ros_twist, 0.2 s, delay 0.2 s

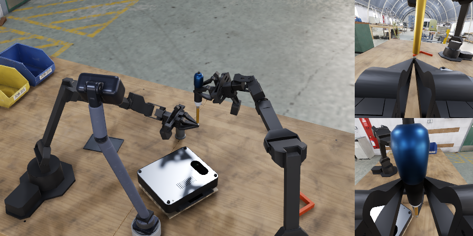R 409 -15 345, -8 94 -34, 100 8 -1, 29. L 409 -8 175, 3 -99 -10, -100 -4 3, 2. Camera -810 -521 1282, 70 34 -63, 42 -91 -2

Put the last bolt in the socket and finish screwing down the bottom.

right_twist: {linear: {x: -0.003, y: 0.002, z: 0.001}, angular: {x: 0.01, y: 0.02, z: 0.00}}
right_gripper: {position: 0.024}
left_twist: {linear: {x: -0.008, y: 0.007, z: 0.004}, angular: {x: 0.15, y: -0.01, z: 0.02}}
left_gripper: {position: 0.000}
